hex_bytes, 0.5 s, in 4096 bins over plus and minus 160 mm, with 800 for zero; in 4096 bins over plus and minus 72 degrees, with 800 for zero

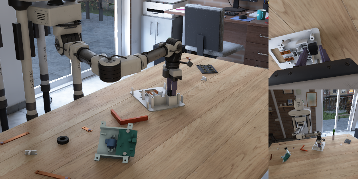R 179 704 1726, 0 100 0, 39 0 -92, 38. Base. Camera 779, 0 37 93, 100 0 0

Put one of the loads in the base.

8017FF7DA800800800B26800800800
